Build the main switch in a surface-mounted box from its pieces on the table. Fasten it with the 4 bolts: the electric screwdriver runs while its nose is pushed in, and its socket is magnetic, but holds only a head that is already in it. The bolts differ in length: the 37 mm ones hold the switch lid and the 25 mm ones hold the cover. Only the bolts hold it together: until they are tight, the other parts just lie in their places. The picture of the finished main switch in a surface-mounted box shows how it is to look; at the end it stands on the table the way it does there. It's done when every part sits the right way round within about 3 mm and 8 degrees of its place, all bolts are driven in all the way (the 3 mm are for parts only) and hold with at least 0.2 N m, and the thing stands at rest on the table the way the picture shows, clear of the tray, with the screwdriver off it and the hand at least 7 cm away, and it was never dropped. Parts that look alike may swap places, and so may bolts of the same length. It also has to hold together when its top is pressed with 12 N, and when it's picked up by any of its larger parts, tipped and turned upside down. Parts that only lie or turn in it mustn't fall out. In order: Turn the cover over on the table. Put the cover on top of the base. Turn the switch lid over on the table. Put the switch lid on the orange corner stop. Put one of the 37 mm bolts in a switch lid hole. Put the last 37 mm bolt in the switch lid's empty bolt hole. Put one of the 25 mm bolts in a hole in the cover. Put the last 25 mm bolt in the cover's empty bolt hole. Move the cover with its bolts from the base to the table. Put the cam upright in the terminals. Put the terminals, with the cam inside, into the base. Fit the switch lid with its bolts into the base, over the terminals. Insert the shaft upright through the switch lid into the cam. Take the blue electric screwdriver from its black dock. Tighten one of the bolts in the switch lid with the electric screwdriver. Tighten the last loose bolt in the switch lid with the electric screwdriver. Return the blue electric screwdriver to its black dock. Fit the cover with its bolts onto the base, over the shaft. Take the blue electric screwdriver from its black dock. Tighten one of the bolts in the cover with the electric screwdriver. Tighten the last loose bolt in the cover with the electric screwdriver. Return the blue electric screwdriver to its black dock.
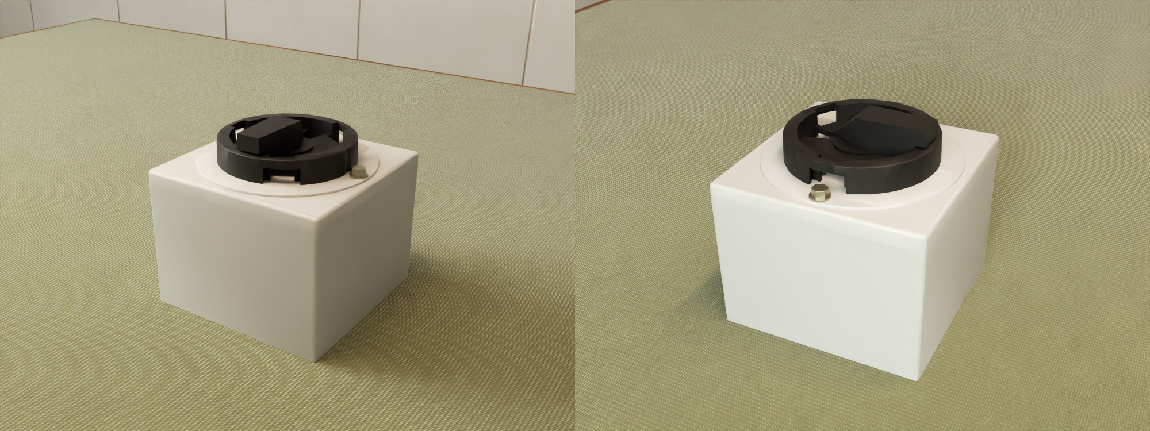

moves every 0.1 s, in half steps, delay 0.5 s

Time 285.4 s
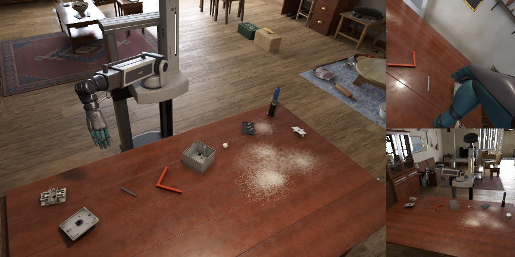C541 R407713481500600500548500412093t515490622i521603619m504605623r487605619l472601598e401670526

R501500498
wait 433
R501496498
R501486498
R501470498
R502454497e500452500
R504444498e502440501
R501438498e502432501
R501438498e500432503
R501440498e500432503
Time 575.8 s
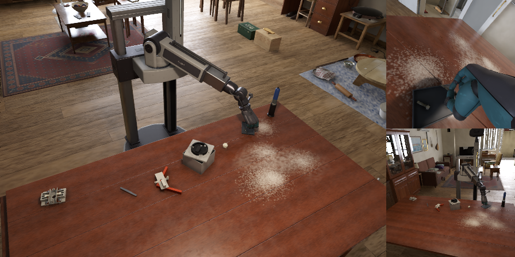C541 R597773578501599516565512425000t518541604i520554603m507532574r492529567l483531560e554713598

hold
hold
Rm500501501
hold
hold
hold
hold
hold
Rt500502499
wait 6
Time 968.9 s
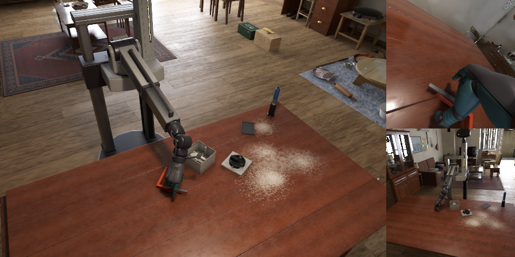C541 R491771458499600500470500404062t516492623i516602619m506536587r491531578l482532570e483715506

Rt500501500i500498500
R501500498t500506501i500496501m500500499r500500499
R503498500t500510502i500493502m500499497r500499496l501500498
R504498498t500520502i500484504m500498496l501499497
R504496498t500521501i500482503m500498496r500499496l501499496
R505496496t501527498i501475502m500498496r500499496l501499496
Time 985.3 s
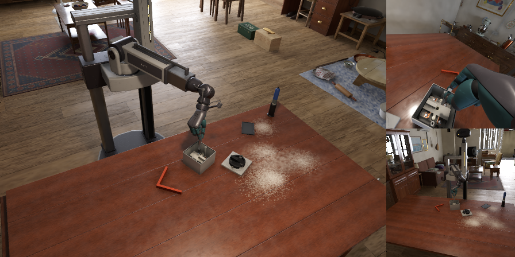C541 R518735510522596480433500426000t515541621i516558621m506533576r492529569l483531561e503686557

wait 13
R498506499
R498516499498500499500
R498526499498500496500
R498534499496498495500
R500536497
R500534497498498496500
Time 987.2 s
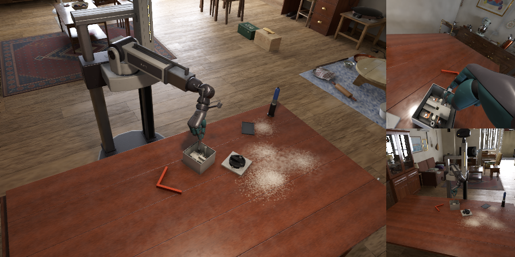C541 R518735510522596480433500426000t515541621i516558621m506533576r492529569l483531561e503687557

R498528499t501505498
R497522500
R498516499
R500514497
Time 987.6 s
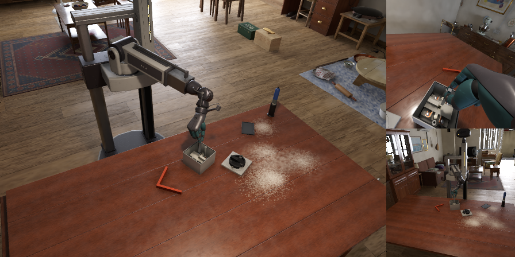C541 R518743510524595478434500425000t515541621i516558621m506533576r492529569l483531561e501693558

R500510497
hold
hold
hold
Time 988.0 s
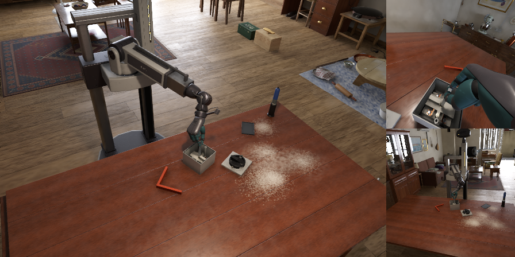C541 R518747510525594478434500425000t515540621i516558621m506533576r492529569l483531561e501697558

hold
hold
hold
hold
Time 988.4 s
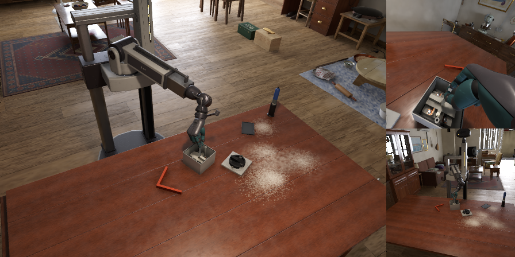C541 R518749510525594478434500425000t515540621i516558621m506533576r492529569l483531561e501698558

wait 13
R498500499498502499500
R497502498497502498500
R497504498
R497504498498500499500
R498504499
R498504499
